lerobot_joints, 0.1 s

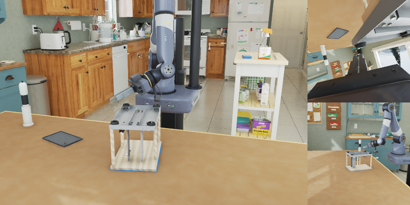R joints -21 37 127 -103 62 -17, 436 -62 196, 61 -69 -40, 75 66 0, 6. Torso joints 512. Base. Camera 1422 395 484, -92 -29 -28, -30 95 0
{"j1.pos": -20.7, "j2.pos": 36.6, "j3.pos": 127.5, "j4.pos": -103.0, "j5.pos": 61.6, "j6.pos": -16.9, "grip.pos": 6, "t1.pos": 512.0, "forward.pos": 0.0, "left.pos": 0.0, "turn_left.pos": 0.0}

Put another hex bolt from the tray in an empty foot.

{"j1.pos": -26.5, "j2.pos": 39.6, "j3.pos": 128.7, "j4.pos": -103.9, "j5.pos": 67.9, "j6.pos": -12.1, "grip.pos": 0, "t1.pos": 512.0, "forward.pos": 0.0, "left.pos": -0.2, "turn_left.pos": 0.0}
